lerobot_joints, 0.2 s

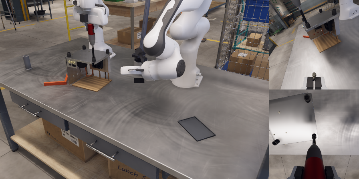R joints 89 -5 -45 119 -4 65 46, 450 4 1116, 0 -1 -100, 0 100 -1, 34. L joints -72 16 64 148 66 64 8, 457 239 944, -1 -95 -32, -92 13 -36, 2. Camera 1266 853 1408, -71 -51 -48, -58 81 0
{"right_j1.pos": 89.1, "right_j2.pos": -4.5, "right_j3.pos": -45.0, "right_j4.pos": 118.5, "right_j5.pos": -3.6, "right_j6.pos": 65.3, "right_j7.pos": 45.8, "right_grip.pos": 43, "left_j1.pos": -71.7, "left_j2.pos": 16.4, "left_j3.pos": 64.3, "left_j4.pos": 147.9, "left_j5.pos": 66.4, "left_j6.pos": 64.2, "left_j7.pos": 7.7, "left_grip.pos": 2}

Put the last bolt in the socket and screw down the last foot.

{"right_j1.pos": 89.0, "right_j2.pos": -4.4, "right_j3.pos": -45.0, "right_j4.pos": 118.5, "right_j5.pos": -3.6, "right_j6.pos": 65.4, "right_j7.pos": 45.8, "right_grip.pos": 0, "left_j1.pos": -70.4, "left_j2.pos": 18.0, "left_j3.pos": 64.1, "left_j4.pos": 147.7, "left_j5.pos": 68.8, "left_j6.pos": 65.3, "left_j7.pos": 14.5, "left_grip.pos": 0}
